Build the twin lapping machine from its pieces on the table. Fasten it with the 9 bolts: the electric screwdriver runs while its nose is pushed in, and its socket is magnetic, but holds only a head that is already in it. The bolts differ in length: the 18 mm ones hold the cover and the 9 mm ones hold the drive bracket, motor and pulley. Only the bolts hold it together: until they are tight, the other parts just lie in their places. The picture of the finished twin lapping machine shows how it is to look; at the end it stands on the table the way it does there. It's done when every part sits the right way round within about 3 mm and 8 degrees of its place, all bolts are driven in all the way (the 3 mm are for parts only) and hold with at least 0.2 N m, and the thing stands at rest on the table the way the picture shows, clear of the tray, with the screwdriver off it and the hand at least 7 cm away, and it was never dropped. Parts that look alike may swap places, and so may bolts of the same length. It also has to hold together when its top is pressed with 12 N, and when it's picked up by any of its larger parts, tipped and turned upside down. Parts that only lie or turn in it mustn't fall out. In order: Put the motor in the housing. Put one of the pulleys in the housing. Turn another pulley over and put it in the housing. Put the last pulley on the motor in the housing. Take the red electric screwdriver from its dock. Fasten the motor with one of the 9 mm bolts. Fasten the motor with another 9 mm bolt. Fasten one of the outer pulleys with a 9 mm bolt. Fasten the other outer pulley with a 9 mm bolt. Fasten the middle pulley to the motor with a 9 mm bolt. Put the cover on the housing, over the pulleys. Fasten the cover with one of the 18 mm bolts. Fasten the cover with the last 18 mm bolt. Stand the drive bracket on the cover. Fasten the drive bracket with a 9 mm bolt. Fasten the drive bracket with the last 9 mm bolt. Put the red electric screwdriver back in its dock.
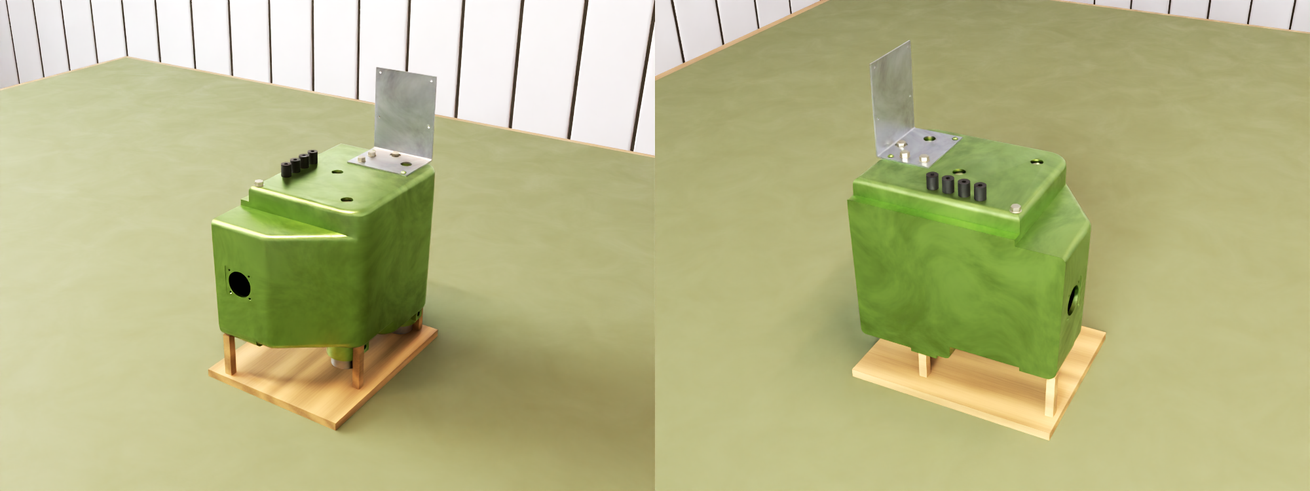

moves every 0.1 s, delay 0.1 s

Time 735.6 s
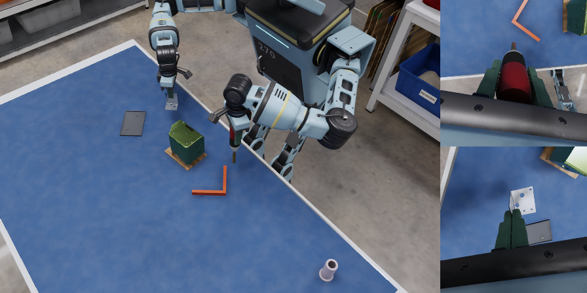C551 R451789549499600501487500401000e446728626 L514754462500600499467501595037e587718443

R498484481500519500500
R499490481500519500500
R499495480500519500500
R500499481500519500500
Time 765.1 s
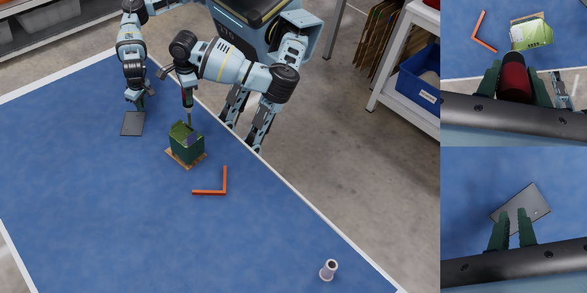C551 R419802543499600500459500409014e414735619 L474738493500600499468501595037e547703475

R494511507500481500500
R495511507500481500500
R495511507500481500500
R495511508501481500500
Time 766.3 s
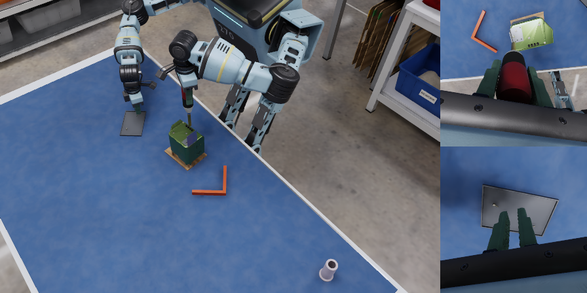C551 R412816553499600500543500410014e412740627 L474738493500600499468501595037e547703475

R494511508500481500500
R494511508500482500500
R494511507500481500500
R495510507500482500500
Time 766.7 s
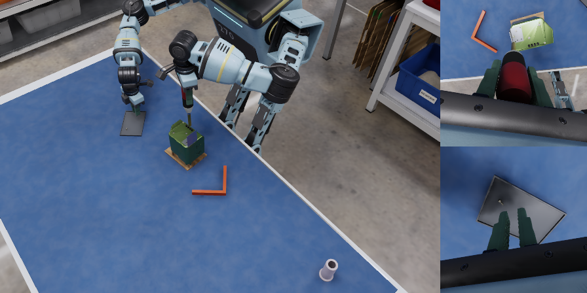C551 R409821556499600499566500425014e412742629 L474738493500600499468501595037e547703475

R495508507500483500500
R496506505500487500500
R497505503500492500500
R499503502500496500500
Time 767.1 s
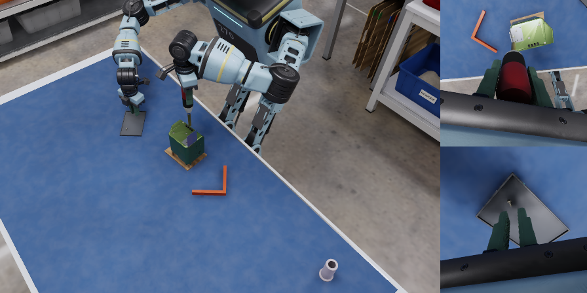C551 R408825558500600499582500442014e412743630 L474738493500600499468501595037e547703475

hold
hold
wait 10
R500502501
R500504501500500500503
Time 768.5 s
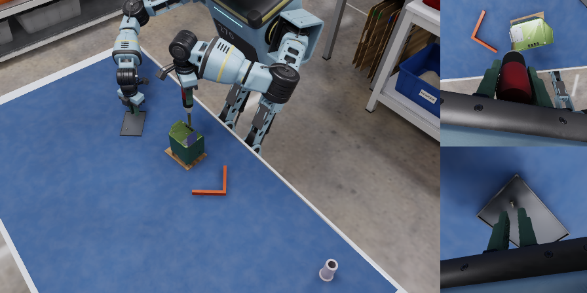C551 R407826558500600499584500446014e412743631 L474738493500600499468501595037e547703475

R500505501
R500505500
R500505500500499500494
R501505500
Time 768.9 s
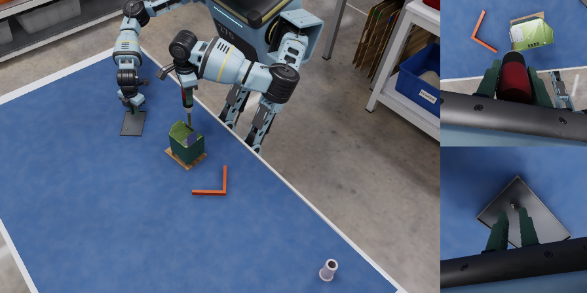C551 R407828559500600499584500446017e412744630 L474738493500600499468501595037e547703475

R500505500
R500505500
R500505500
R500505501
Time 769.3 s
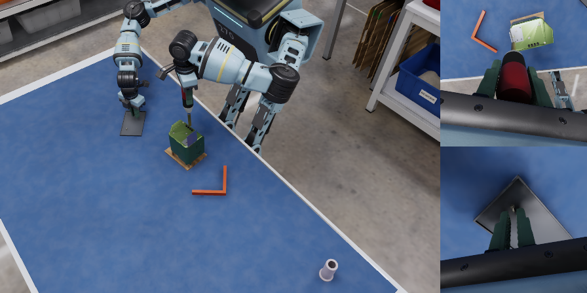C551 R407830559500600499585500447011e413746630 L474738493500600499468501595037e547703475

R500505501
R500504501
R500500500
hold
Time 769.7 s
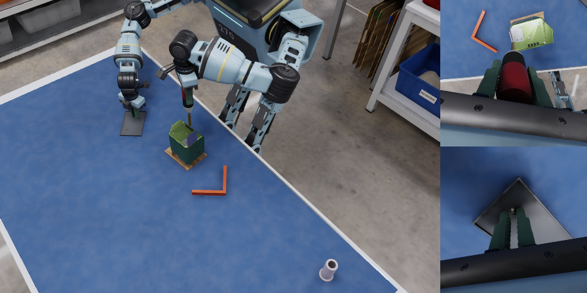C551 R407831559500600499585500447011e413746630 L475738493500600499468501595037e547703475

hold
hold
hold
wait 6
R500500500500500500489
